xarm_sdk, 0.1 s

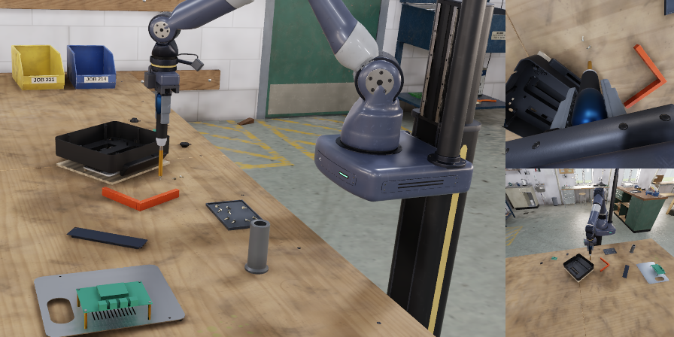R 518 -251 170, 0 0 -100, -3 100 0, 34. Base. Camera 1024 1420 664, -39 -86 -33, -92 39 8
arm.set_servo_cartesian([517.7, -250.8, 170.4, -179.9, -0.2, -178.2])
arm.set_gripper_position(263)
base.move(0.0, 0.0, 0.0)

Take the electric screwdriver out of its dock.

arm.set_servo_cartesian([517.8, -250.6, 169.9, -179.8, 0.1, -178.1])
arm.set_gripper_position(2)
base.move(0.0, 0.1, 0.0)
